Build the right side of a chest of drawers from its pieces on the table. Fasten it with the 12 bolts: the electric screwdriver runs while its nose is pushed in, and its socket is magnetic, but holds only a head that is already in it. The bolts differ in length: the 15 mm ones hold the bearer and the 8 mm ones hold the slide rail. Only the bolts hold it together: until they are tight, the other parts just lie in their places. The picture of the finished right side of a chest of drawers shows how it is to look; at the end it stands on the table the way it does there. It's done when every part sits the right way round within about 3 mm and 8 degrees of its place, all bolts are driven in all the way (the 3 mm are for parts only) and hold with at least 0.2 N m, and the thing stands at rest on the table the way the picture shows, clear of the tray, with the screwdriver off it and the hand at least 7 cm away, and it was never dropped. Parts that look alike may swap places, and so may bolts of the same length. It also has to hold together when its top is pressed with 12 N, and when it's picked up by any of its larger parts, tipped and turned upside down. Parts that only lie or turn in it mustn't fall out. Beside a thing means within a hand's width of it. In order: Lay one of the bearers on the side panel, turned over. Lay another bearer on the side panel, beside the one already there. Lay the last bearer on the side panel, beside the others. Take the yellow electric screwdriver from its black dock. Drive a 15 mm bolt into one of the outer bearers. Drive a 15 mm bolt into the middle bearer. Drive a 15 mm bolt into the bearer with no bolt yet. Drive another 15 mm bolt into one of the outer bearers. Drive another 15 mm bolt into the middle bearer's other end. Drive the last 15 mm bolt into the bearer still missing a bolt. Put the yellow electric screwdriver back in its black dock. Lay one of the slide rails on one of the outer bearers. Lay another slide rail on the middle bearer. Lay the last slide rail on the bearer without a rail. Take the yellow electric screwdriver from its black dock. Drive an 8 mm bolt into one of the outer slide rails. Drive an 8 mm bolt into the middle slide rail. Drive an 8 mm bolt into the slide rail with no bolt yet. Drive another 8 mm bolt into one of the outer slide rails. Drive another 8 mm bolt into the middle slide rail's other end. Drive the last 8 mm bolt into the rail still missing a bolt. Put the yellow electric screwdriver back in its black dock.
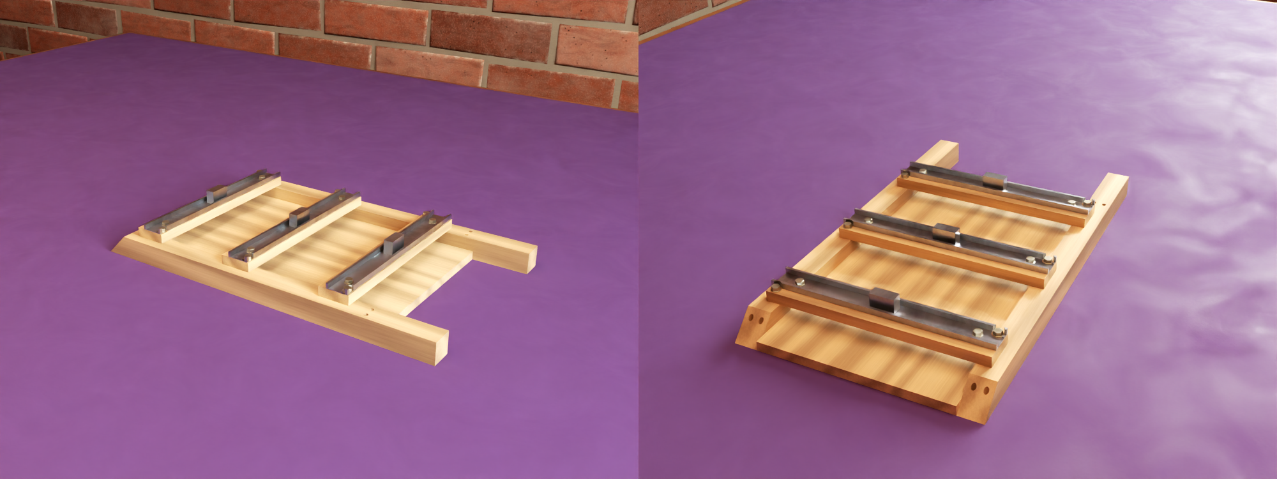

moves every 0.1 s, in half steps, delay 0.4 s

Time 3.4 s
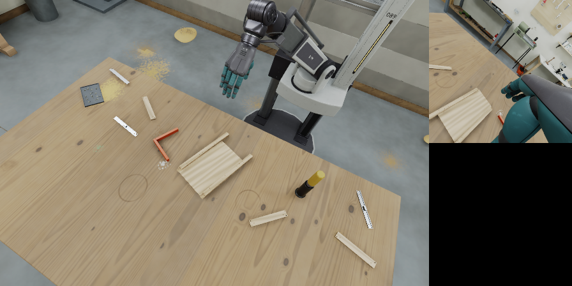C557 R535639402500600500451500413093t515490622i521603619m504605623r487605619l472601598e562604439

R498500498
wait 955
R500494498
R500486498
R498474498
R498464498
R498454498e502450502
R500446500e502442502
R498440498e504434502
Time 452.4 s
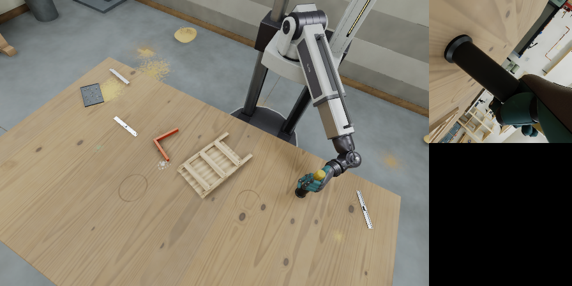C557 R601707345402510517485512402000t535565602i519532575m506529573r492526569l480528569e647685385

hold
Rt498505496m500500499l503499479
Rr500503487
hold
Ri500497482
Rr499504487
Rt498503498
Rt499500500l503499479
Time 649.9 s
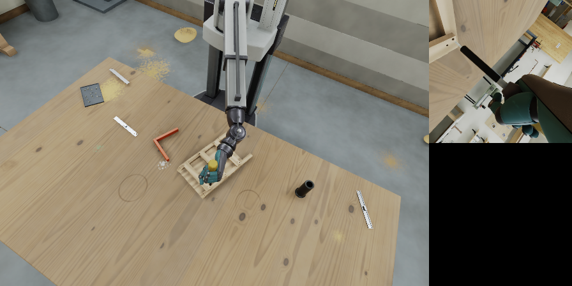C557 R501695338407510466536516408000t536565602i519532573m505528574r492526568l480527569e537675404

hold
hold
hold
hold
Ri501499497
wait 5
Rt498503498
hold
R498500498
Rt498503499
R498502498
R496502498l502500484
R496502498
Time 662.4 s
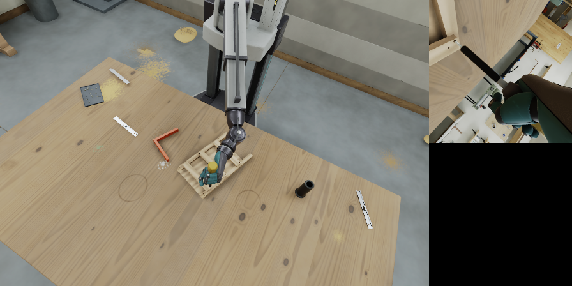C557 R501697337407510466536516408000t536565602i519532573m505528574r491526568l480527569e537677403

R496504502
R496504500i501499496
R496504500
Rt499502500
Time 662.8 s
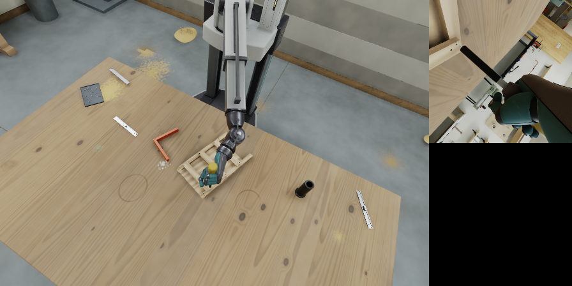C557 R501698337407510466536515408000t536565601i519531574m505528574r491526568l480527569e537678403

R498502502
R498498500r500502489
hold
hold
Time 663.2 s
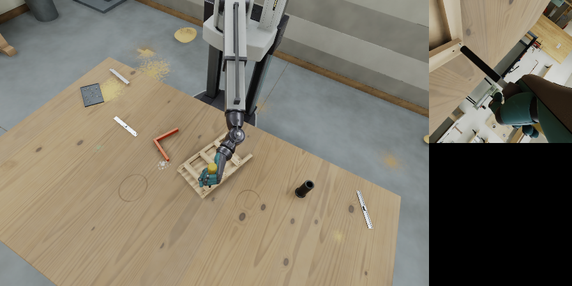C557 R500699337407510466536515408000t536565601i519531574m505528574r491526568l480527569e537679403

hold
Rt498503498i501500496
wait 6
Rt499503498
hold
hold
hold
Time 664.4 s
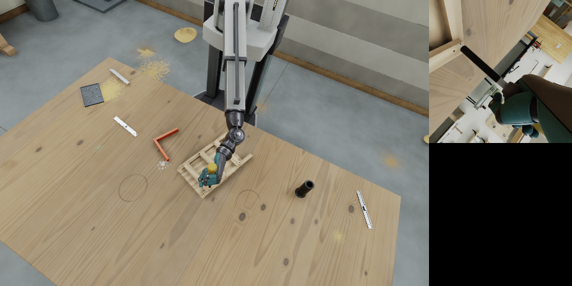C557 R500699337407510466536516408000t536565602i519532574m505528574r492526568l480527569e537679403

hold
hold
Ri501499497
Rt498502499
hold
hold
hold
hold
Rr500501488
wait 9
Rr500502489
hold
hold
hold
hold
hold
hold
hold
hold
Ri501498496
hold
hold
hold
hold
hold
hold
Ri501499496
hold
hold
hold
hold
hold
Rt499503499i501500497
hold
hold
hold
Rr499501489l502500484
hold
hold
Ri501499496
Rt498502499
hold
Rl503501484
hold
hold
hold
Rr500502489
hold
hold
hold
hold
hold
Rl502500484
hold
Ri501498496
hold
hold
hold
hold
Ri501499496
hold
hold
hold
Rt498502498
hold
hold
hold
hold
hold
R498502500
R500506502
R500508502t498503499i500500496
R498508500
hold
R498506500t499502500
R498506500
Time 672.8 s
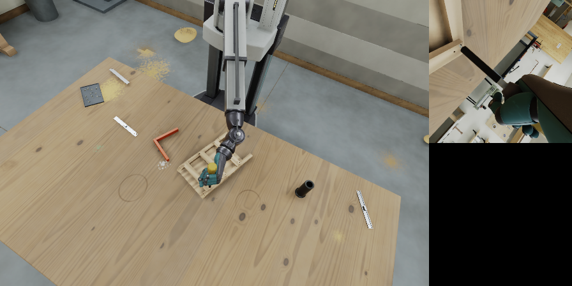C557 R501700338407510466536515408000t536565601i519531573m505528574r491526568l480527568e537679403

Ri501499497
R498506500
R498508500
Rt498503498
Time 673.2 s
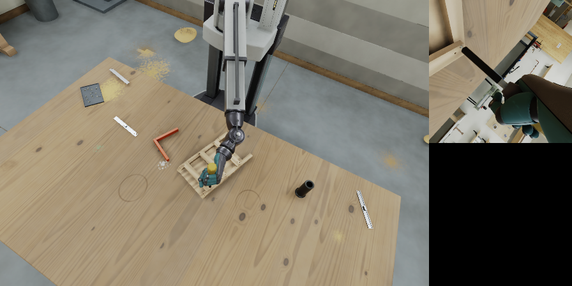C557 R500700338407511466536515408000t536565602i519532573m505528574r491526568l480527568e537679403

hold
Rr501502488
R498508500i502499496
hold
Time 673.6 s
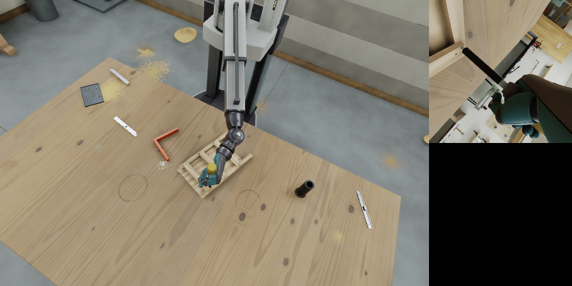C557 R500701338407511466536515408000t536565602i519532574m505528574r491526568l480527568e537680403

hold
hold
hold
R498508498
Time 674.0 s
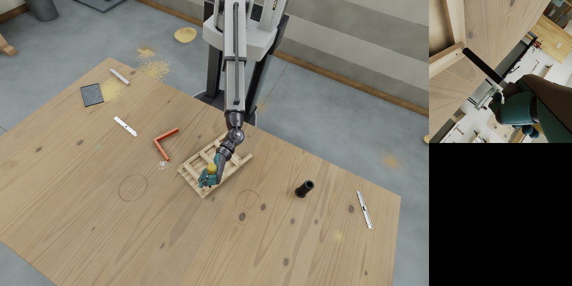C557 R500701338407511466536515408000t536565602i519532574m505528574r492526568l480527568e537680403

hold
R498508500r500501488
Ri501499496
Rt499502498
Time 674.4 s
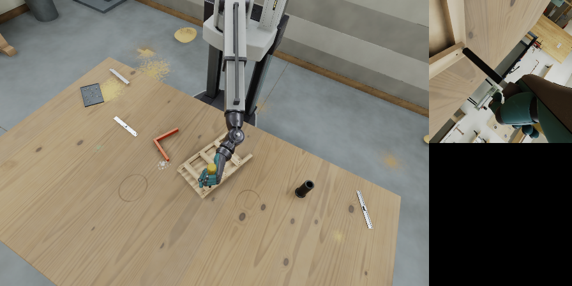C557 R500701338407511466536515408000t536565602i519532574m505528574r492526568l480527568e537680403

R498508500
hold
hold
hold
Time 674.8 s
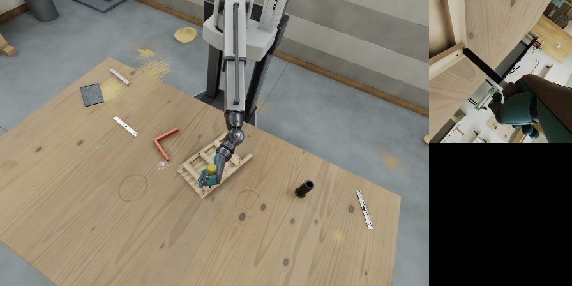C557 R500701338407512466536515408000t536565602i519532574m505528574r492526568l480527568e537680403

Rt498502500
Rr500502489
hold
hold
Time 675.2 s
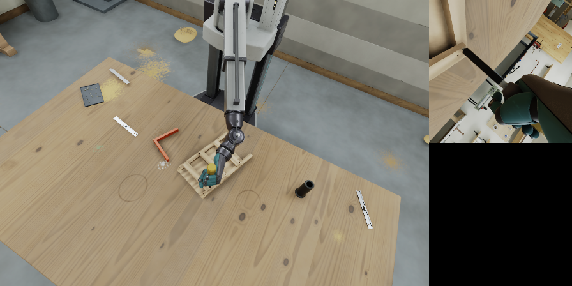C557 R500702338407512466536515408000t536566601i519531574m505528574r492526568l480527568e537680403

hold
hold
Ri500499496
R498508500
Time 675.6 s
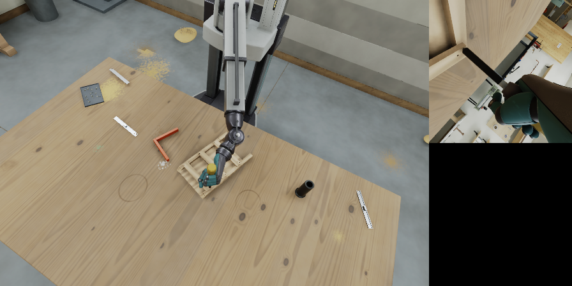C557 R500702338407512466536515408000t536565602i519532574m505528574r492526568l480527568e537680403

hold
R498508500
hold
R498508500l503501485
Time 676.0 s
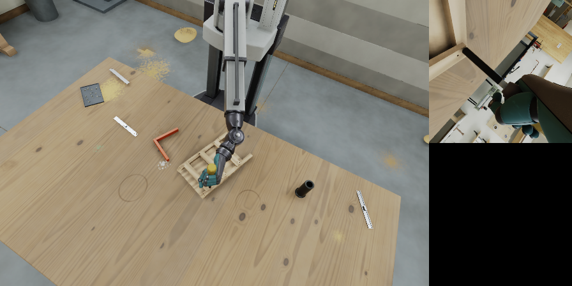C557 R500702338407511466536515408000t536565602i519532573m505528574r492526568l480527568e537680403

Ri501499496
R498508500
hold
R498508500
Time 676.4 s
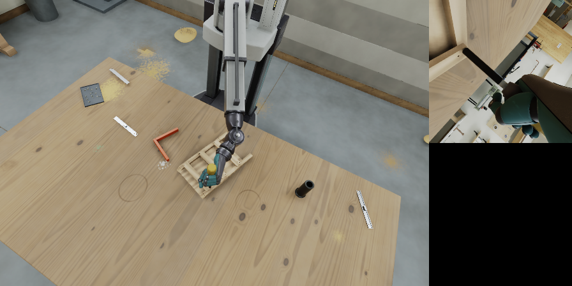C557 R500702338407512466536515408000t536565602i519532573m505528574r492526568l480527568e537681403

Rt499502498
R498508500
hold
R498508500
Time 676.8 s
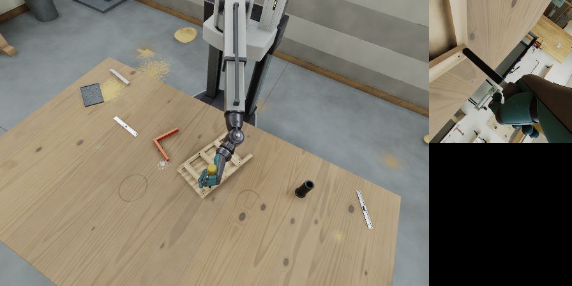C557 R500702338407512466536515408000t536565602i519532573m505528574r492526568l480527569e537681403

hold
R498508500i502499496
Rr500501488l503500484
hold
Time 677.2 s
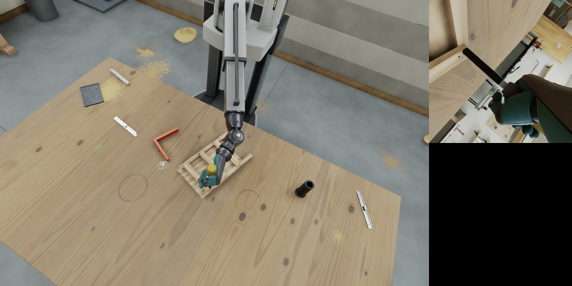C557 R500702338407512466536515408000t536565601i519532573m505528574r492526568l480527569e537681403

Rt498502500r500501488
Ri501499496
hold
Rl502500484
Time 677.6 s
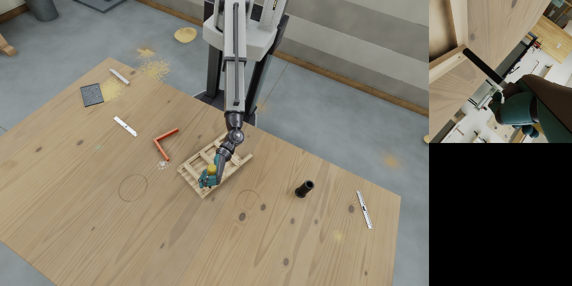C557 R500702338407512466536515408000t536565601i520531574m505528574r491526569l480528569e537681403

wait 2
Ri500499496
R498502498t498503498l503500484
R498496498500500502500
R493500488510500499500
R491508479522500495500
R488514471530500492500r500501487
R488514471531498490500l503500483
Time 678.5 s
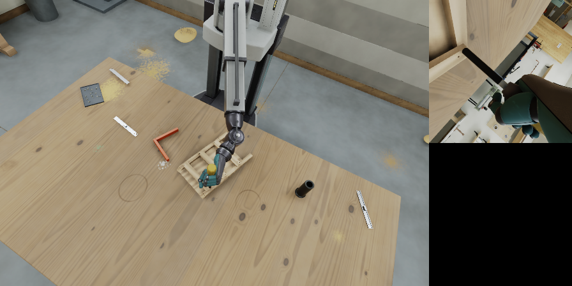C557 R500702337407512466536515408000t536565602i519531574m505528574r491526569l479527568e537680403

R488518471531498490500i501499496
R488520471529500490500
R491512479520500495500
R495498488
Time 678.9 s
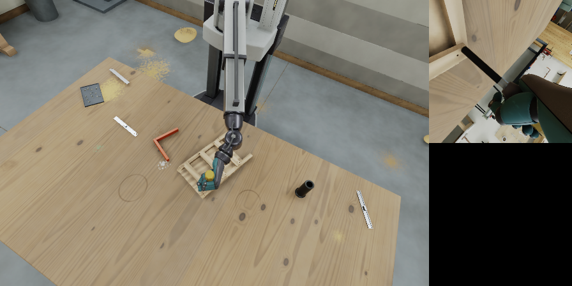C557 R499704332408523468538531413000t536565601i519531574m505528574r491526568l480527568e534674395

R496490494500500500500r501501488
R496484494
R496486498
hold
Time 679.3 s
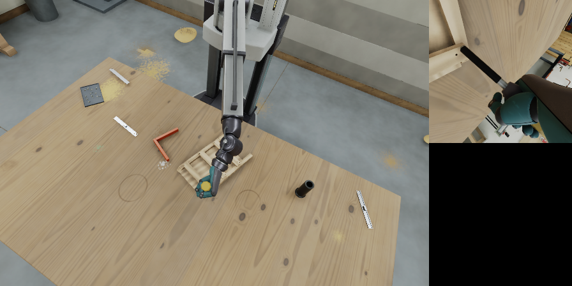C557 R498706328410533472540542419000t536565602i519531573m505528574r491526568l480527568e532670387

hold
R498498500500500500500t499503499
hold
hold
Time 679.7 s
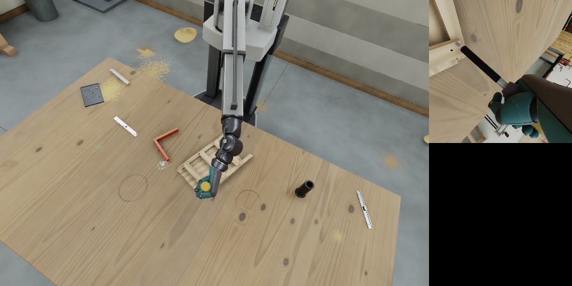C557 R497704328409532472540542418000t536565602i519531573m505528574r492526568l480527568e532668387

Rr500502488
Rt498503498
hold
Rl503500483
hold
Rr499502488
hold
hold
hold
hold
hold
hold
hold
hold
Rr500502488
Rt498502499
hold
hold
hold
hold
hold
hold
hold
hold
Rl502500484
hold
hold
hold
hold
hold
hold
hold
hold
Rl503500483
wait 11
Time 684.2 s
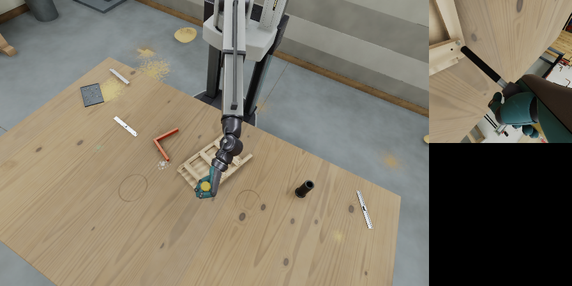C557 R497704327409531472540542418000t536565602i519531573m505528574r492526568l480527568e532668387

hold
hold
hold
Ri502500497
hold
hold
hold
Ri501499496l503500484
hold
hold
Ri500499496r500502488
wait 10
Ri501498496
hold
hold
hold
hold
hold
hold
Ri501499496
hold
hold
hold
hold
Rl502500484
hold
hold
hold
hold
Ri501500496
hold
hold
Rl503501484
hold
hold
hold
hold
Rt499503499
hold
hold
Ri500499496
hold
hold
hold
hold
Ri501498496
hold
Rl502500484
Rt498502498
hold
hold
hold
hold
hold
hold
Ri501499496
Rr499503489
hold
hold
hold
Rr500502488
Rt498503500i501500496
hold
hold
hold
hold
Rt498503498
Rl503501484
hold
Rr500501488
Ri500499496
hold
hold
Rt498502498
hold
Ri501498497
hold
hold
hold
Ri501499496l502500484
hold
hold
hold
hold
Rt498502500
hold
hold
hold
hold
Rt498503498
hold
hold
hold
hold
Ri501500496
hold
hold
Rl503501484
Rr500501487
hold
hold
hold
hold
hold
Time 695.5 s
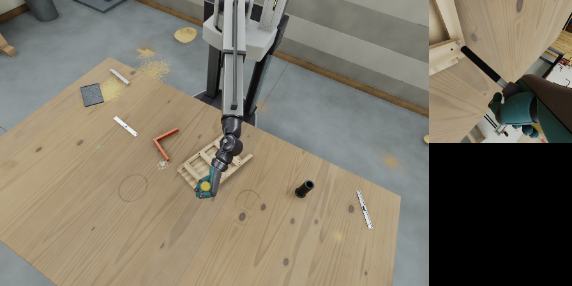C557 R497704327409531472540542418000t536566601i519532573m505528574r492526568l480527568e532668387

Rt499503498
Ri501499496
Rl502500484
hold
Rr500501488
Rt498502499
hold
hold
hold
hold
hold
Ri501498496
Rt498502500
Rl503501484
hold
Rt498502499
Ri501499496
hold
hold
hold
hold
Rt498503498
hold
hold
hold
hold
hold
Rl502500484
Ri501500496
hold
hold
hold
Rt499502499
hold
hold
hold
Ri501499496
hold
hold
hold
hold
hold
hold
hold
hold
Ri500499496l503501484
hold
Rt498502499
hold
hold
hold
hold
hold
hold
hold
hold
Ri501498496
hold
Rl502500485
Ri501499496
hold
Rt498503499
hold
Rr500502488
hold
hold
hold
hold
hold
Ri501500496
hold
hold
hold
Rl503500484
hold
Ri501499496
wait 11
Rt498502498
hold
Ri501498496
hold
hold
hold
Ri501499496r499502488
hold
Rt498502500
hold
hold
hold
hold
Rr500502488
Rt498503498i501500496
Rl502500485
